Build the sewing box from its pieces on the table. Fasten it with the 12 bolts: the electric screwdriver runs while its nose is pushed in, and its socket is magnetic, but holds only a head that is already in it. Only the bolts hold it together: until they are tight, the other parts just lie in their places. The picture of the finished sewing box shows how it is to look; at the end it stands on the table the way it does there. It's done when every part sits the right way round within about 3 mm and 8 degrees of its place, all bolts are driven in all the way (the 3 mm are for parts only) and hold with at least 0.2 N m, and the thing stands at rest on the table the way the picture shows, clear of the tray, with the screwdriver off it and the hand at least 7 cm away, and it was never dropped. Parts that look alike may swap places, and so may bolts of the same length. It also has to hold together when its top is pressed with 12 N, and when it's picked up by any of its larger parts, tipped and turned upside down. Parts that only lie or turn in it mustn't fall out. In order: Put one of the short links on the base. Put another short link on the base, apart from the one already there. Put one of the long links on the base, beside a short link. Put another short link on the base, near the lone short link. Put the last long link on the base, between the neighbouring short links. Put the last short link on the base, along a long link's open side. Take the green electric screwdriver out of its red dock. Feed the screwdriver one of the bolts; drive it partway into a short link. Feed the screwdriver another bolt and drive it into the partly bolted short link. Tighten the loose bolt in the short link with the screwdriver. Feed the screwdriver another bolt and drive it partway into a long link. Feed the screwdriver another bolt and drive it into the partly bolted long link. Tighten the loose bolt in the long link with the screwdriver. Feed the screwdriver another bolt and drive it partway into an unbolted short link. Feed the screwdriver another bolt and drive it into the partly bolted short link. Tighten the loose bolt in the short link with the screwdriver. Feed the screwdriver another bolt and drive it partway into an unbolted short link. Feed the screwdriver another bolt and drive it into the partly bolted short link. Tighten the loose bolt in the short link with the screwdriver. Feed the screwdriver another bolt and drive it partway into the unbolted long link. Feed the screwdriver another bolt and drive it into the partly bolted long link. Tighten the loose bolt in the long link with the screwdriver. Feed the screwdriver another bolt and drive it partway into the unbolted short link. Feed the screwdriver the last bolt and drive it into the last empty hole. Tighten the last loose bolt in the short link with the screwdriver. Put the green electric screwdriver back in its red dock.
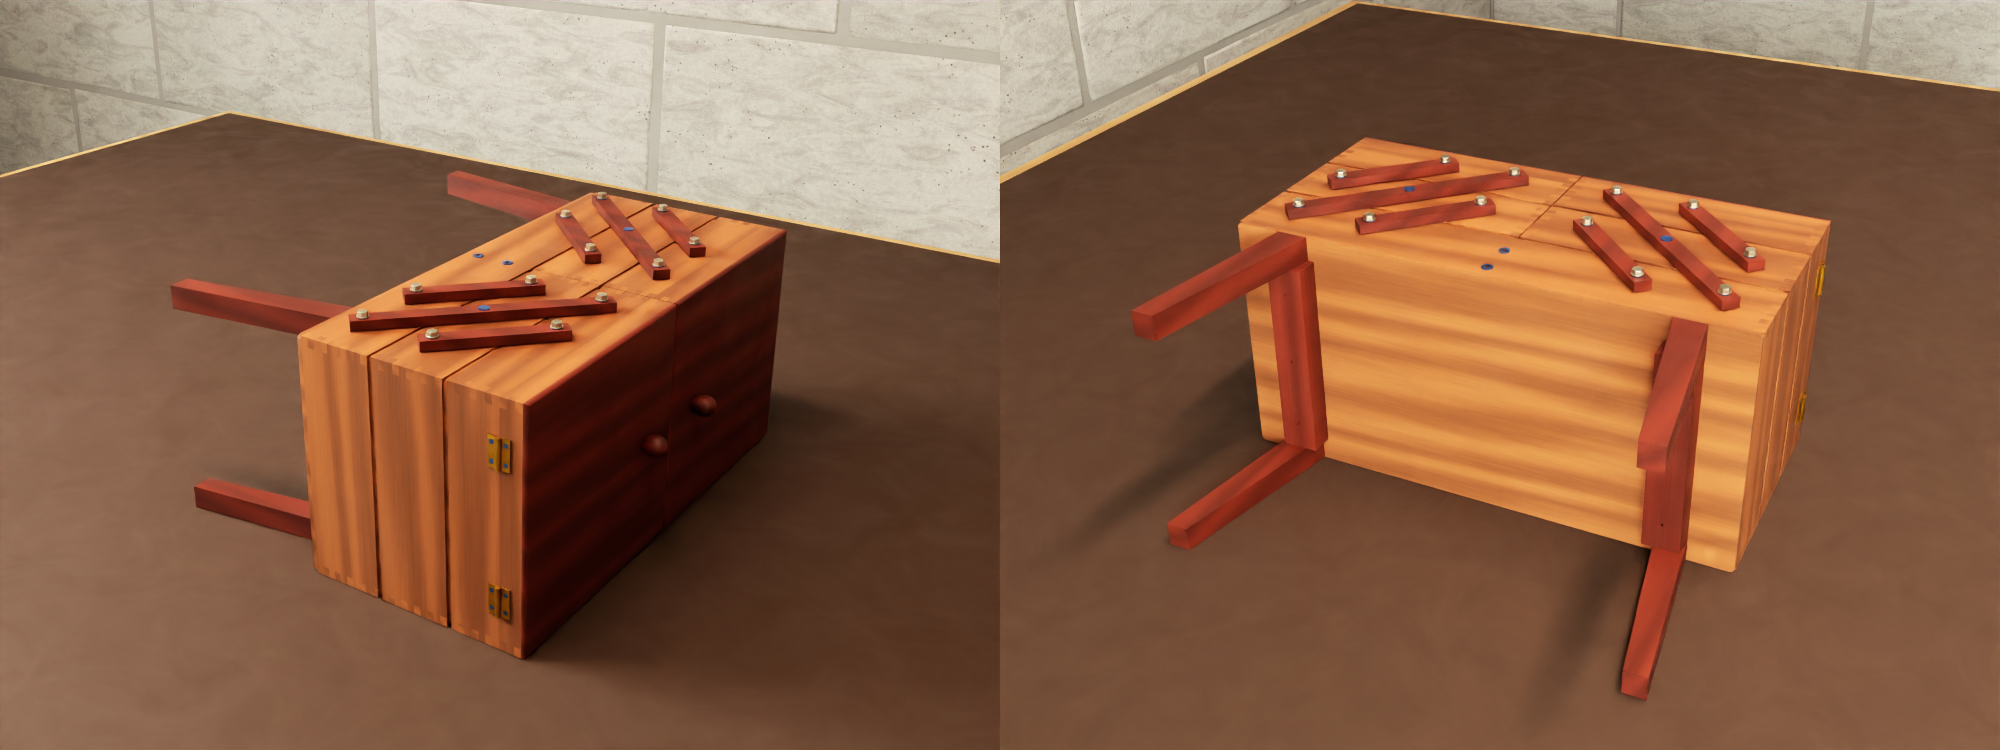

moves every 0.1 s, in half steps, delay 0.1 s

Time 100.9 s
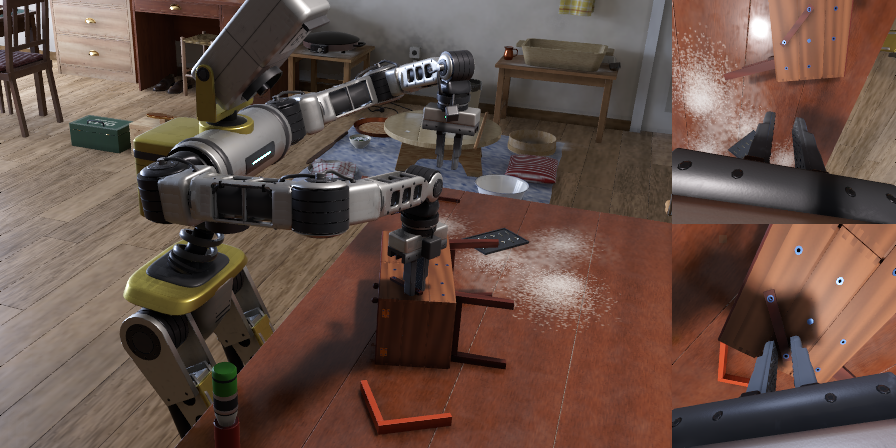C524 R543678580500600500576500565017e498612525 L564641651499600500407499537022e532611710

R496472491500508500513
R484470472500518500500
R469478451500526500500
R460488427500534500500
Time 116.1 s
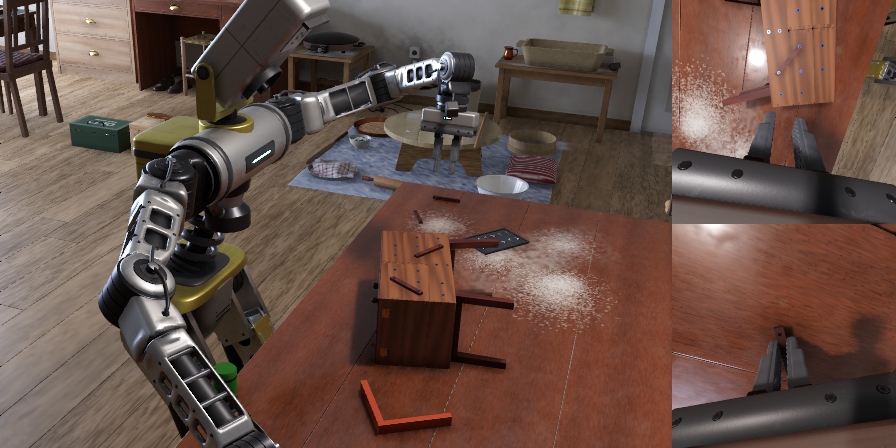C524 R480710437500600500521500402009e434627485 L559642639490596474407500537026e531614711

R532448575500466500500 L468498404437500528500
R535448582500462500500 L466494405435500527500
R538450581503460499500 L465494407436500525500
R539454584506464494500 L464496411436500525500e492530509
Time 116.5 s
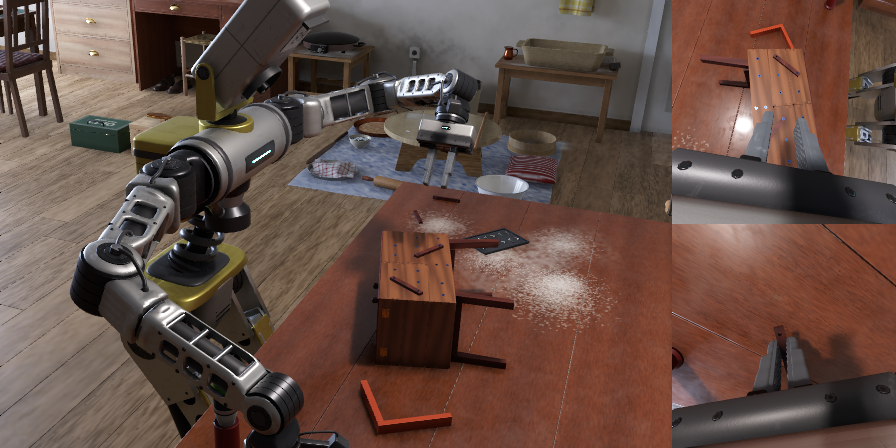C524 R488699454500600499547499412009e426622486 L552641619473571435407499537026e530621713

R538458585509470489500 L468498413436500525500
R536456591515476483500 L470494414436500525500
R535452593517478480500 L470492414438500526500
R539448591521480477500 L471492420442498524500
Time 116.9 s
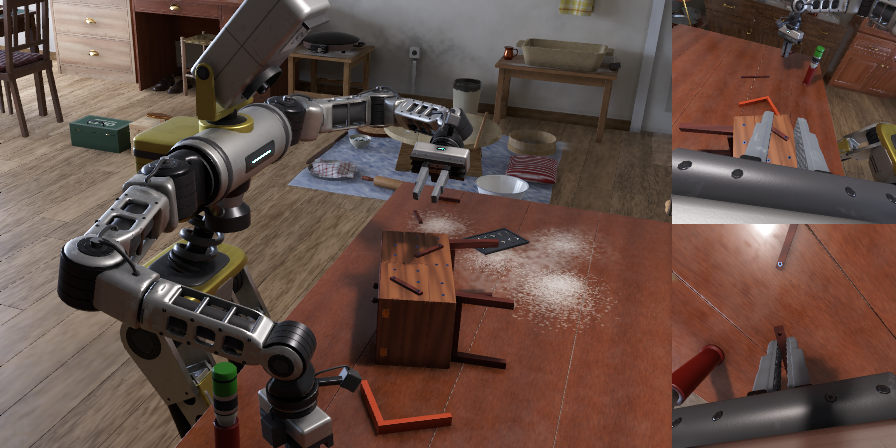C524 R495689473511599508564500423009e421621486 L546640600464529412407499538026e530630711

R545446589524484475500 L473492428451498520500
R546446590525486473500 L476494442467500513500
R544446594527488474500 L481496454482500508500
R542446593528488472500e497490501 L486496468
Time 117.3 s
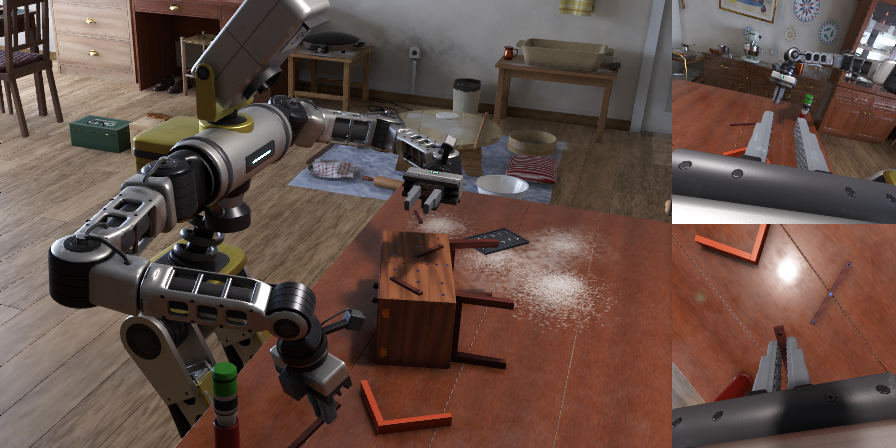C524 R505677493527592528572500430009e418621487 L541638587463501407407500537026e533641704

R542446593530488473500 L492498482
R541444595530486473500 L496500491
R540442596531486475500 L499502497
R537442594530488476500
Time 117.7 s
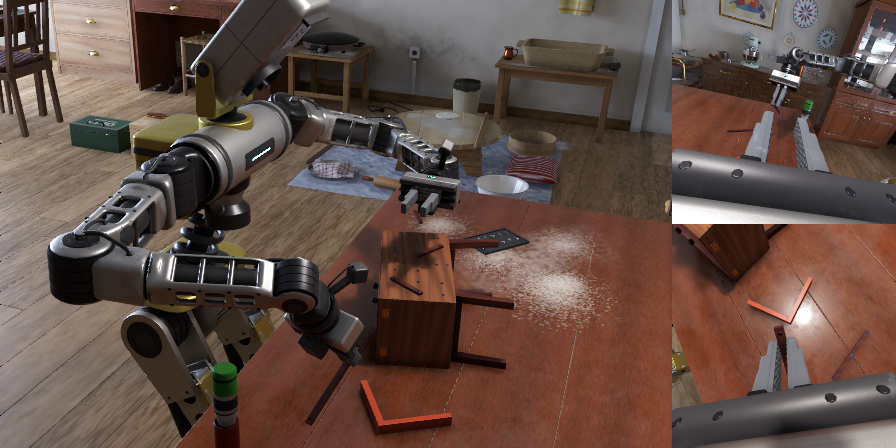C524 R513665513539577550578500438009e420620486 L540638584463501407407499537026e534641702

R535444590530488476500
R533442589532488477500
R532440591534488478500e525496496
R534440592534488478500
